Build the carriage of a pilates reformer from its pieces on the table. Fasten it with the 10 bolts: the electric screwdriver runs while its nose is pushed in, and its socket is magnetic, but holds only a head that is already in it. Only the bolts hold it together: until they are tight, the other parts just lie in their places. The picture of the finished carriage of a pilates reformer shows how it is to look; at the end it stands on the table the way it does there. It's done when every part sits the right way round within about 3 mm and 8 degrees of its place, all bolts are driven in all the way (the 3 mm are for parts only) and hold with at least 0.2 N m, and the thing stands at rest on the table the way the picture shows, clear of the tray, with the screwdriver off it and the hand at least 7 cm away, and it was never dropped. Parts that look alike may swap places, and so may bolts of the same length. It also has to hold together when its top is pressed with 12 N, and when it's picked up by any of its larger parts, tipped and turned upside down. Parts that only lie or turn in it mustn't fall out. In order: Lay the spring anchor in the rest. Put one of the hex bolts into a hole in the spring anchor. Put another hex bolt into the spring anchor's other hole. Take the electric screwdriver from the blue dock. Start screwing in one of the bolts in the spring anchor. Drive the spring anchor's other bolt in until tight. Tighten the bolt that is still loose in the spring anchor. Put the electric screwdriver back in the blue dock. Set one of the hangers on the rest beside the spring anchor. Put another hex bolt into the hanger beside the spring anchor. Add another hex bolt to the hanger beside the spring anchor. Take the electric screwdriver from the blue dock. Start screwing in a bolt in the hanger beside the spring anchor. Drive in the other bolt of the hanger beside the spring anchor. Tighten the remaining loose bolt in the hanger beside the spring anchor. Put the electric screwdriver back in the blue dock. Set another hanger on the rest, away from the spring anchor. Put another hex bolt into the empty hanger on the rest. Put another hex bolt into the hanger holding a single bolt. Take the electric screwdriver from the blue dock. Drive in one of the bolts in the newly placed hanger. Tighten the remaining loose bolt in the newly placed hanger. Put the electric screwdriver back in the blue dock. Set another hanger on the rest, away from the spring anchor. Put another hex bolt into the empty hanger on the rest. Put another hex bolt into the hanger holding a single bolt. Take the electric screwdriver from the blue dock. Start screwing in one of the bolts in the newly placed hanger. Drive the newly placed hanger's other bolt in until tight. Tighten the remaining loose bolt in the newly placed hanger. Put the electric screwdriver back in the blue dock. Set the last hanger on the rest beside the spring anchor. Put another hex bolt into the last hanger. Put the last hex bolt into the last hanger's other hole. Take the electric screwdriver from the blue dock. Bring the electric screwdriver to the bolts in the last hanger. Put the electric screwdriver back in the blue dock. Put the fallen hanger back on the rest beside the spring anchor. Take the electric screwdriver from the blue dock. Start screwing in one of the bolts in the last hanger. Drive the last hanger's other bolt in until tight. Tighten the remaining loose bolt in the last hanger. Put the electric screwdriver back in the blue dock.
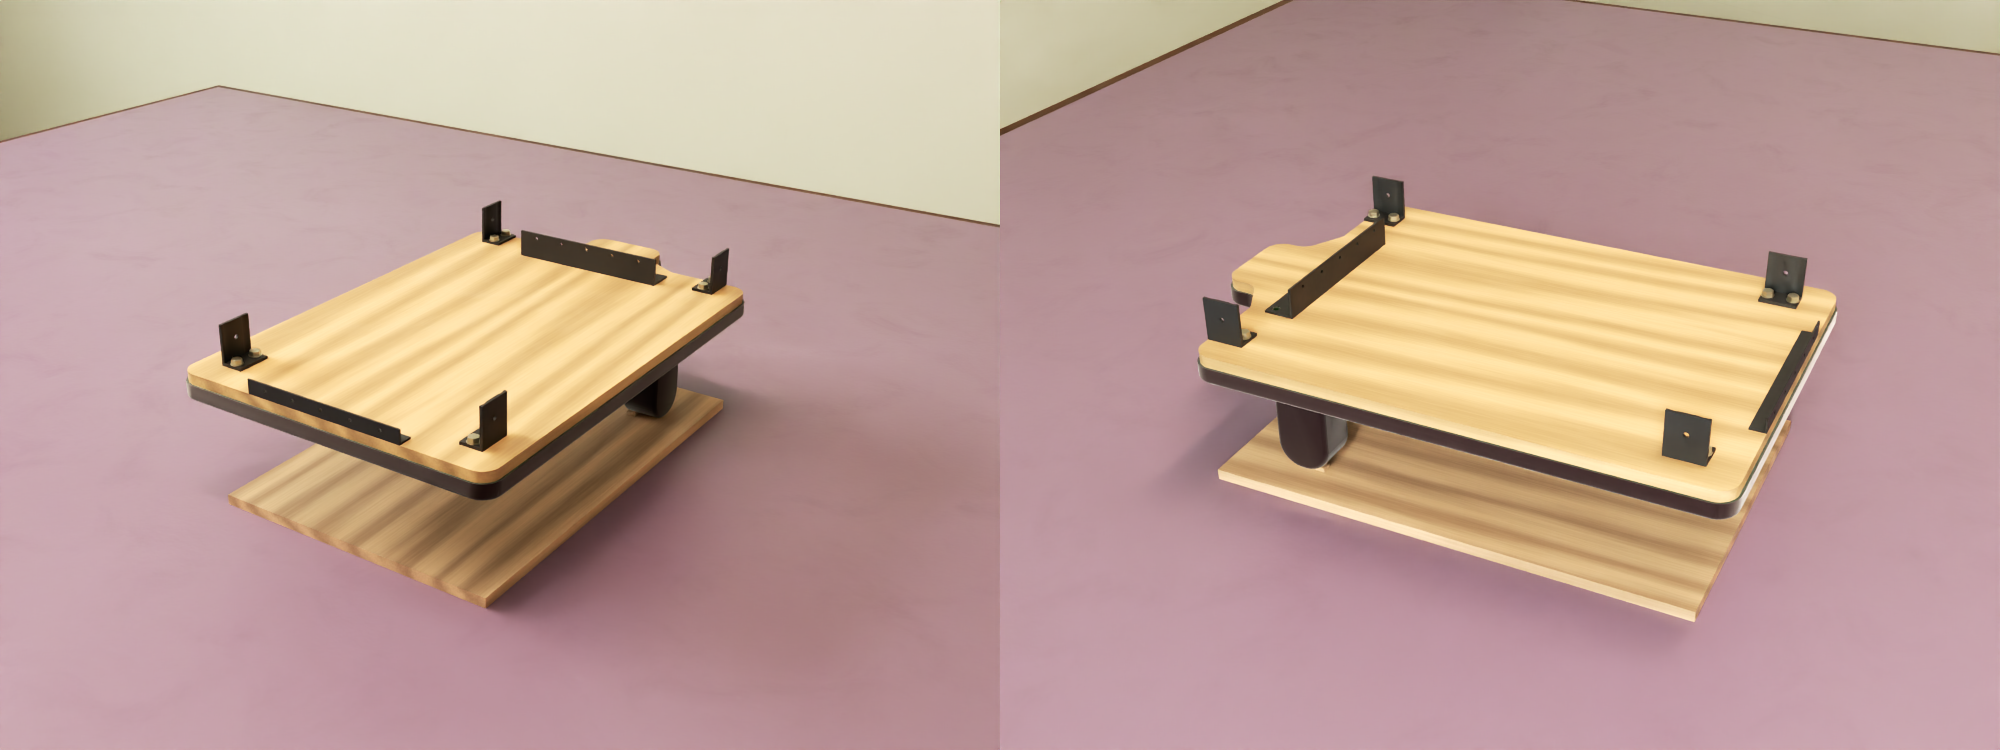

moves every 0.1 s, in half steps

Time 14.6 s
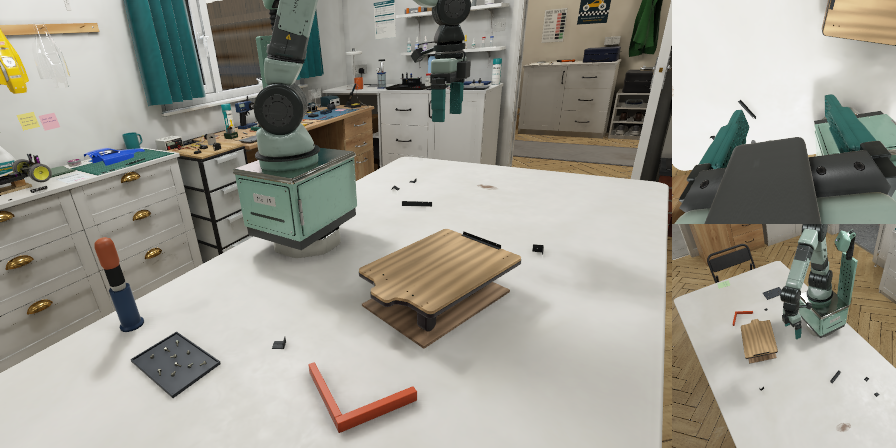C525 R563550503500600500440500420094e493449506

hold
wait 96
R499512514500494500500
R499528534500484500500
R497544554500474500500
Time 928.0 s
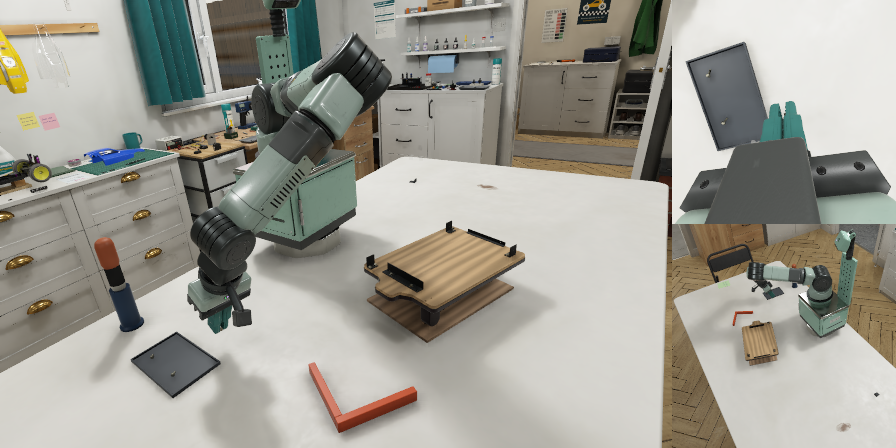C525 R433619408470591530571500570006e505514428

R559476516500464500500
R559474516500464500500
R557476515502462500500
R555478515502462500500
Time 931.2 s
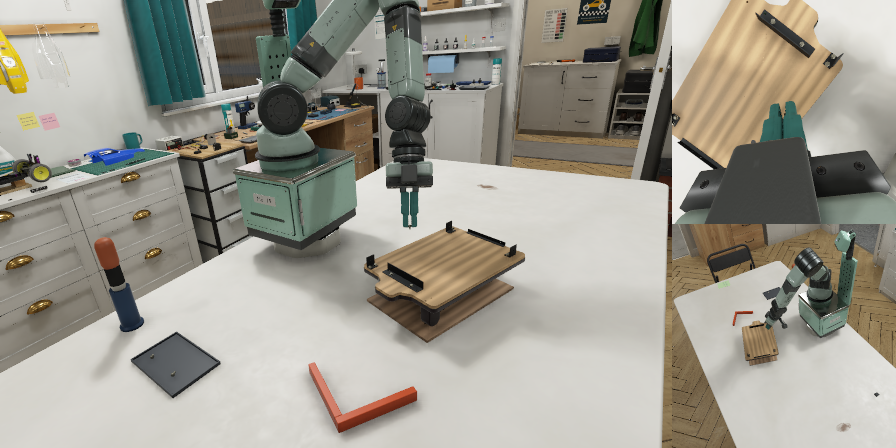C525 R532594448496590457401500511006e528470513

R557510538500462500500
R554516539500464500500
R551528539500466500500
R545540534500468500500
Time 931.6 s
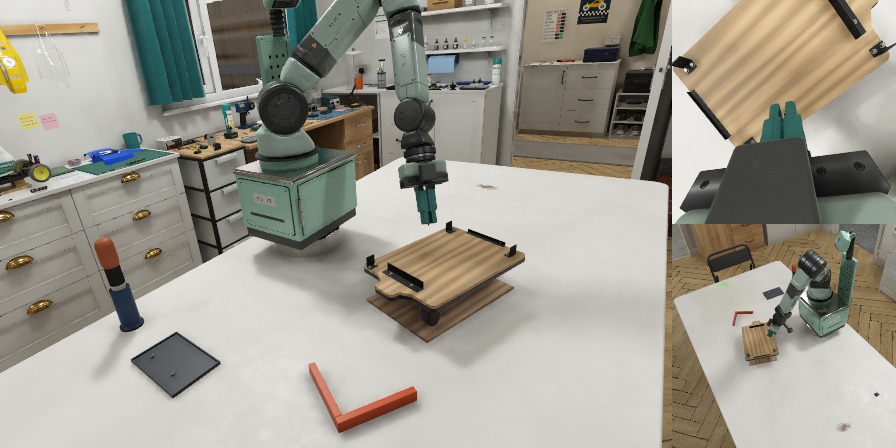C525 R544598456507590457401500485006e529472516

R530544523500480498500
R515538513502490498500
R506522505
R502510500500498500500
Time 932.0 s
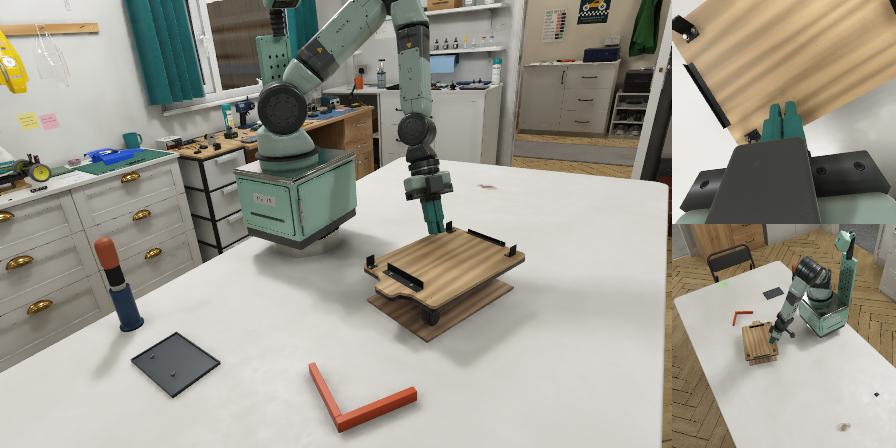C525 R548605459511590459403501475006e534477514

hold
hold
hold
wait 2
R500506500
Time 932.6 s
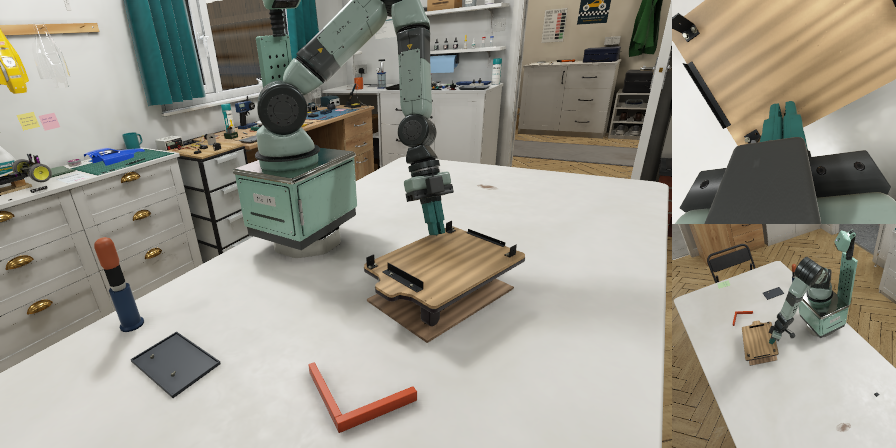C525 R548606459512590459403501474006e534477514

R500512500
R502512500
hold
R500502500502500500500
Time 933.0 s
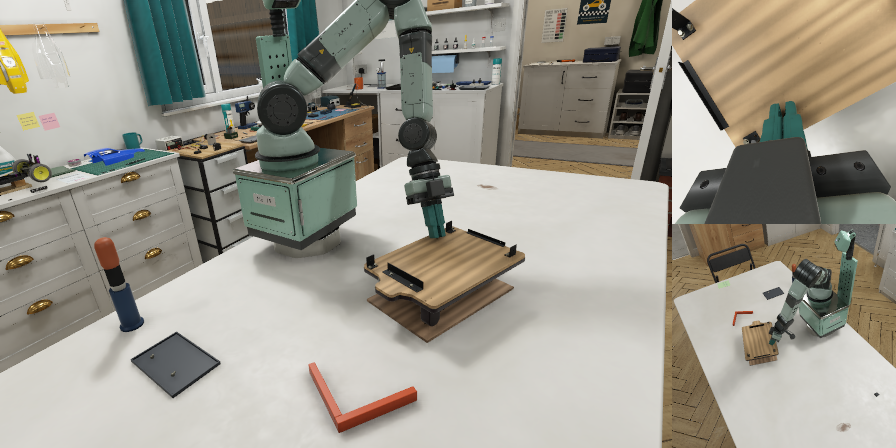C525 R548608459512590459403501474006e536479513

R500502500502500502514
R500500500500500502507
R500500502
hold
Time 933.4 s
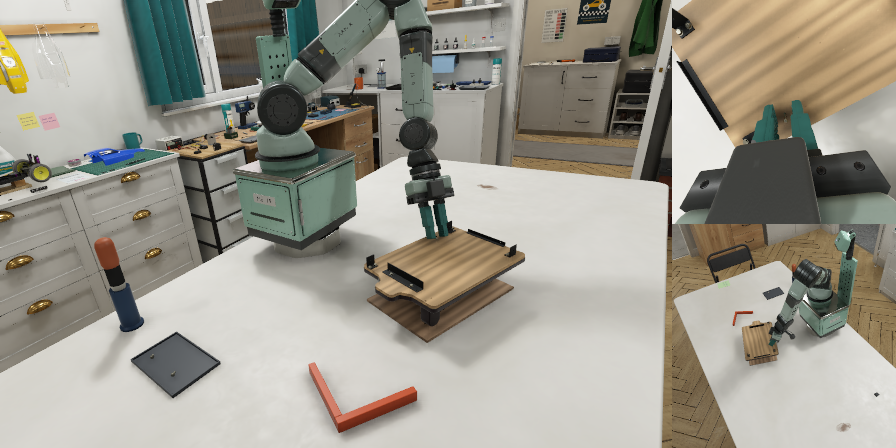C525 R548608459511591459403500474020e536479513

hold
hold
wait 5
Re497496486
hold
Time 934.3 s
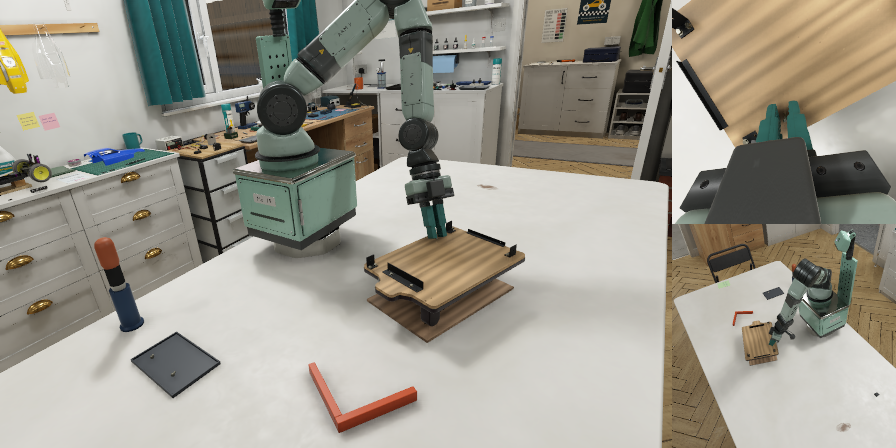C525 R548608459511591459403500475013e535479512

hold
hold
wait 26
R500498500498500498500
R500494500490500497500
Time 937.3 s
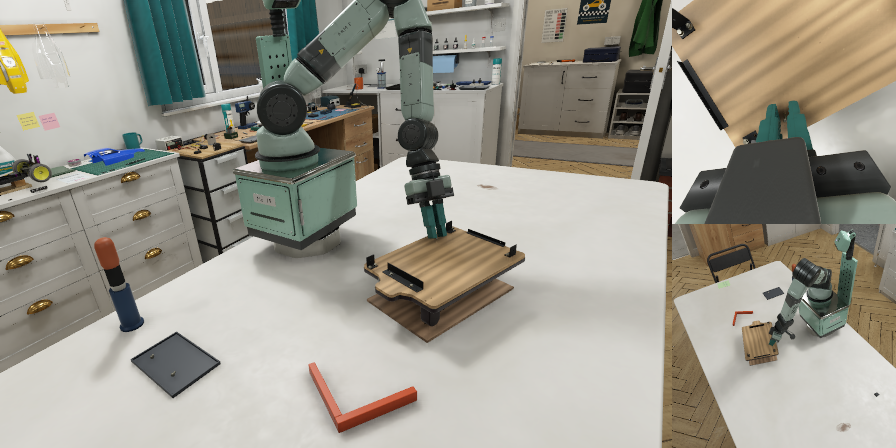C525 R548608459511590459403500475013e535478512

R500490500480500494500
R500490502473500493500e509540599
R500490502469502491500
R500492502465502491500
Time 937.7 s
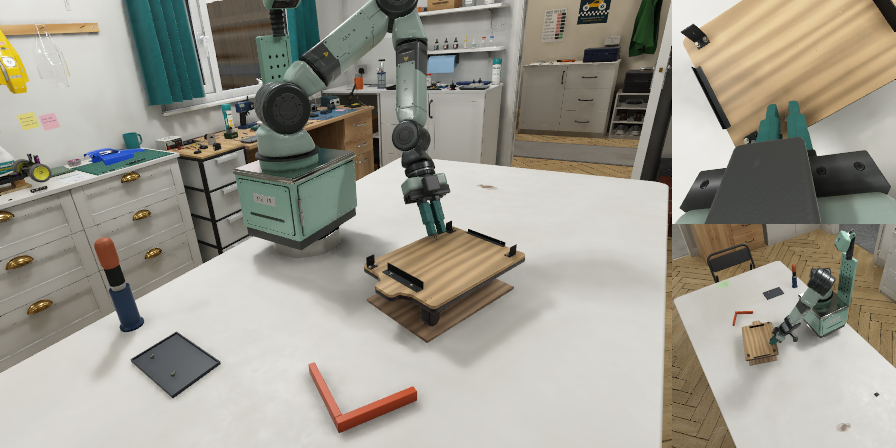C525 R548606460515579441403500476013e537485530

R500494500465500491500
R500494502465500491500
R498494502465502491500
R500496504463502490500
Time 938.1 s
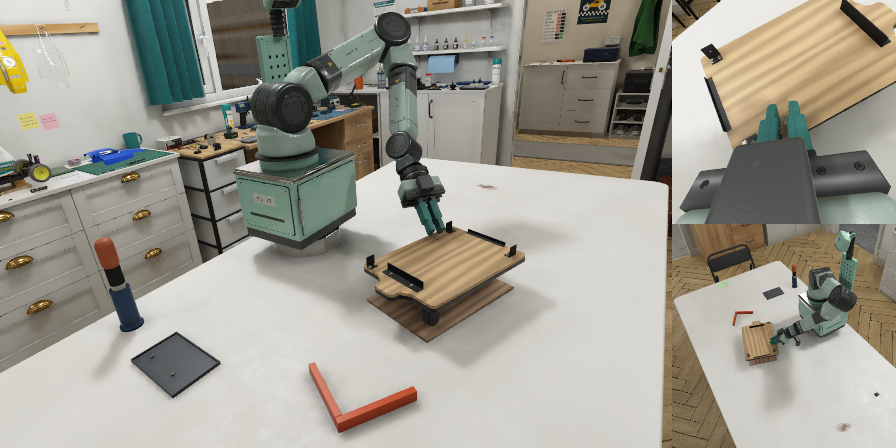C525 R548604460519560422403500476013e535504555

R500496504465502491500e439644629
R498496502465500491500
R500496502467500491500
R502498502480500494500
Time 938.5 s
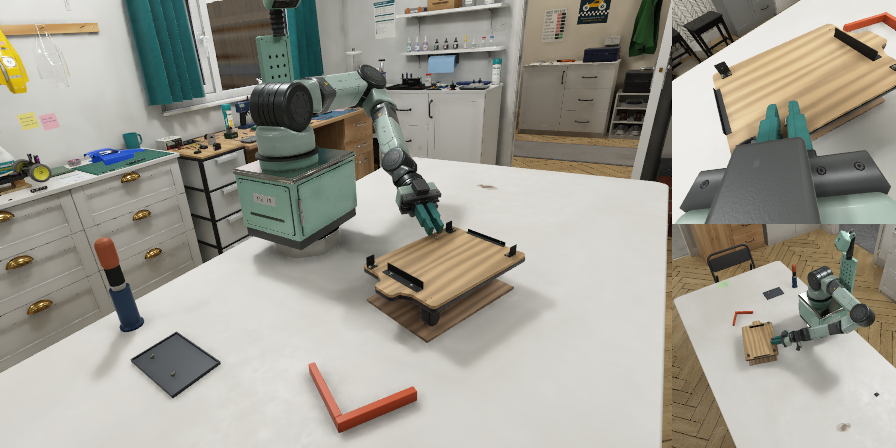C525 R548604461522539410403500476013e520536580

hold
hold
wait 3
R500502500
R502504500e517478490
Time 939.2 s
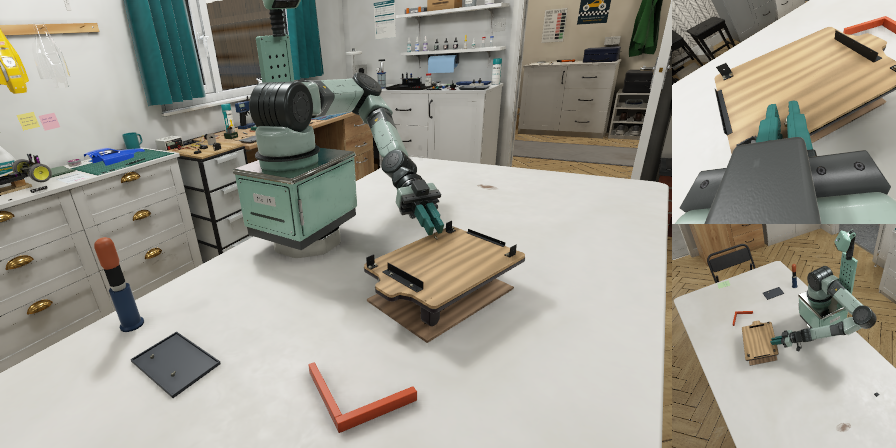C525 R548604461522538410403500477013e516542582

R502504500502498500500e539448474
R500500500e548432464
R498496500500500500500e537444467
R498496500498502500500e520470482
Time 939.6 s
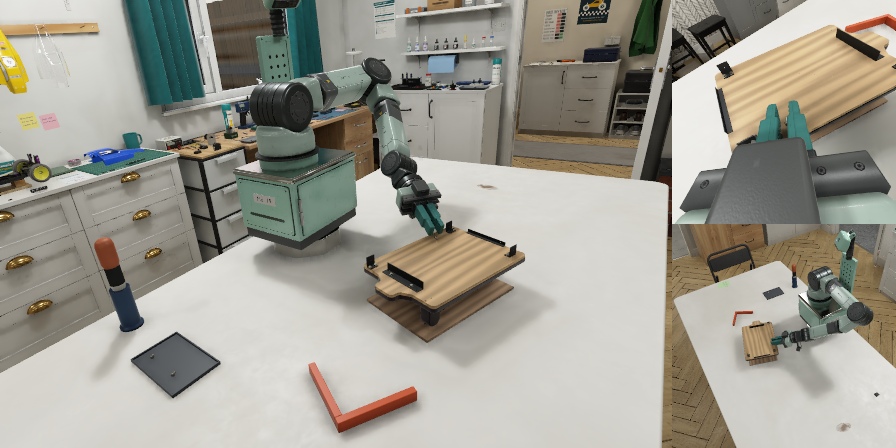C525 R548604461522539410403501476013e524530576

hold
hold
hold
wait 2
R500500500492500497500
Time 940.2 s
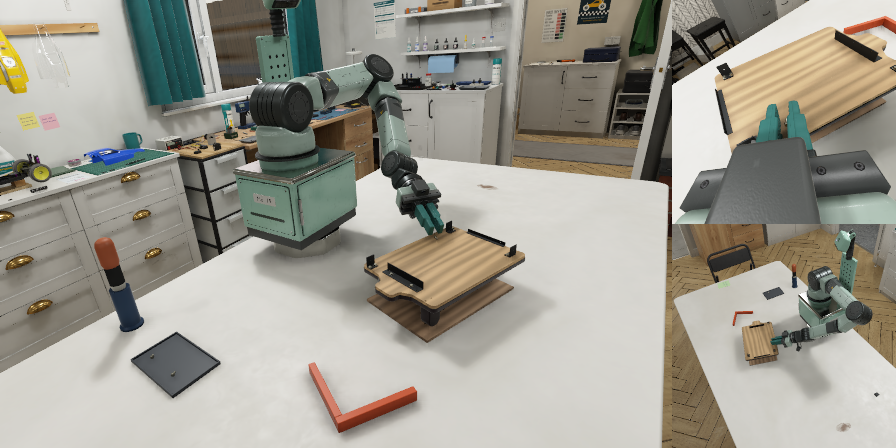C525 R548604461522538410403500477013e525529575

R502502502480500494500
R502502502476500494500
R500502500482502496500e494530503
hold
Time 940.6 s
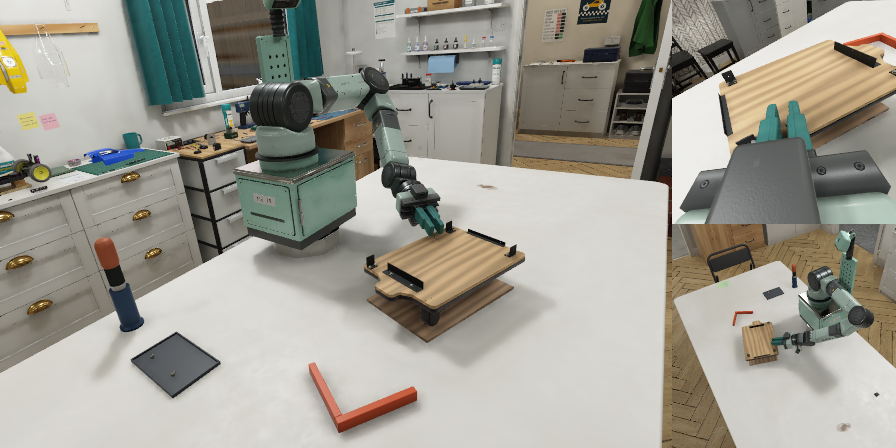C525 R548604461522525406403501477013e522538578

hold
hold
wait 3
R500502500498500500500
R500506500
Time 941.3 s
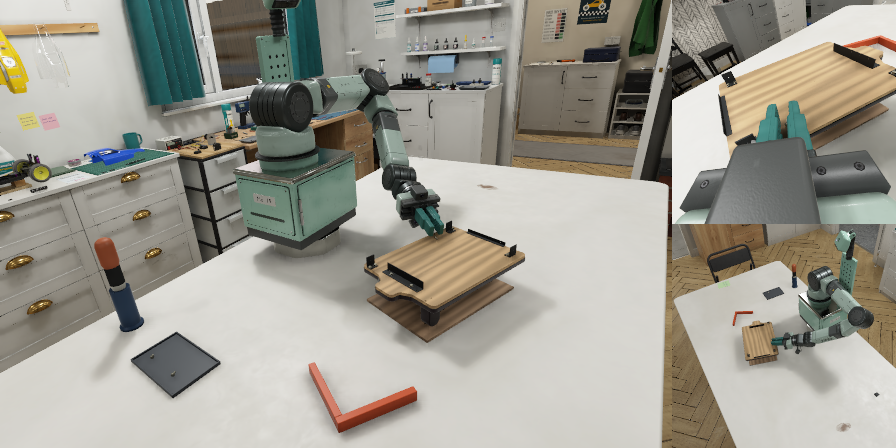C525 R548604461522523405403500477013e522539578

R500508498
R500508498
R500506500
hold
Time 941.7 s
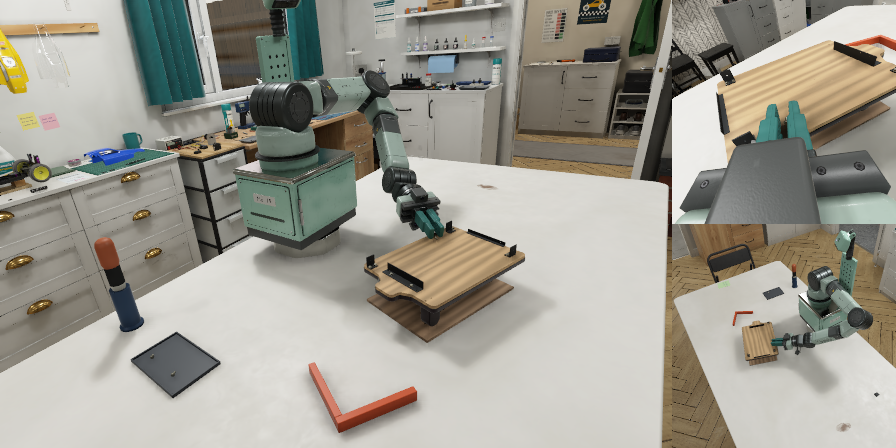C525 R548606460522523405403500477013e522540578

R500502500500500500487
hold
hold
hold
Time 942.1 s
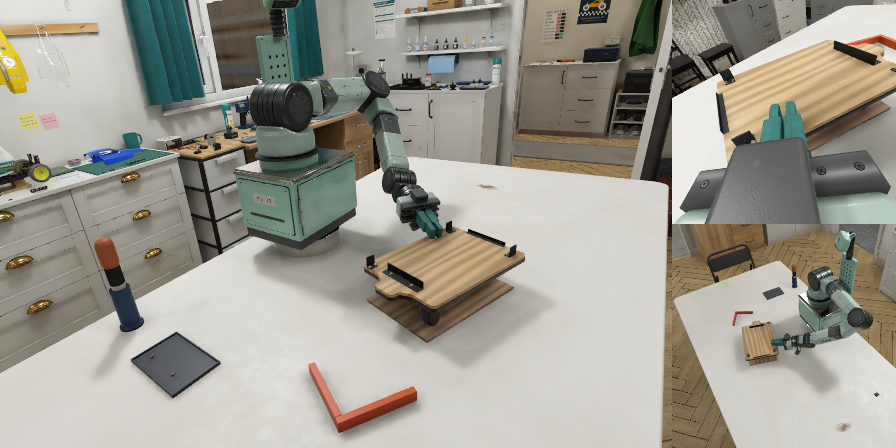C525 R548606461522523405403500477006e522541578

hold
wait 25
R500498500504500502500
R504492502512500503500
R508488503522502504500
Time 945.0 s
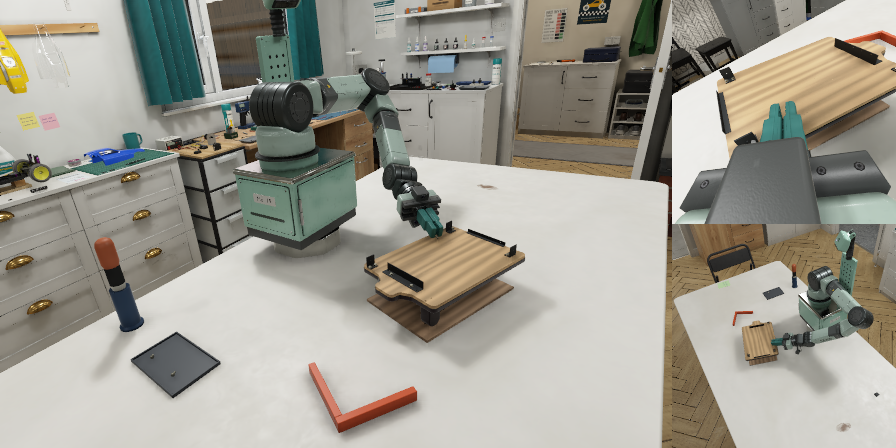C525 R548605461522527406403500477006e522539578

R510486503529502507500
R508490503533504509500
R506492503535504509500
R508494501537504508500
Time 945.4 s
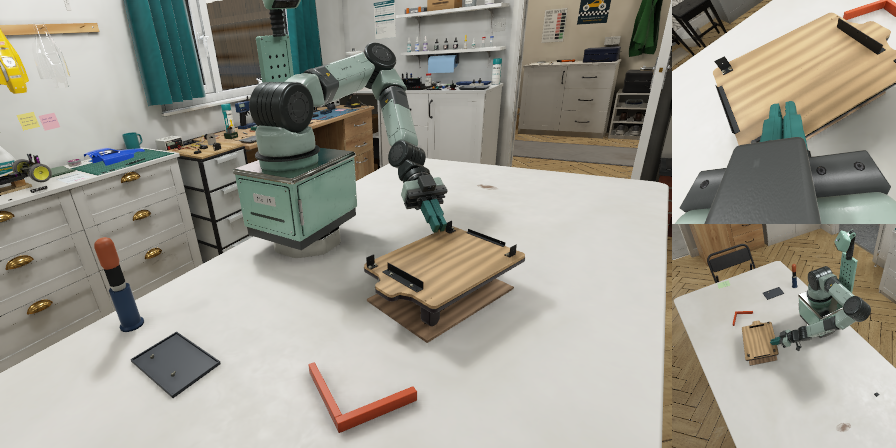C525 R550603461517552416402500480006e527522572

R510494501537502508500
R510494503537502508500
R510496503535502507500
R510496503537504508500
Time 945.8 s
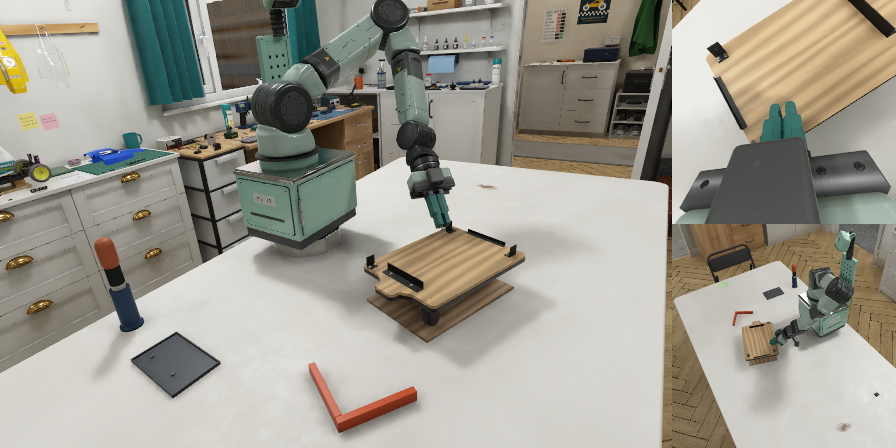C525 R552602462513570430402500481006e534495550

R510498503537504508500
R510498503535502507500
R508498503535502507500
R510498503538502506500
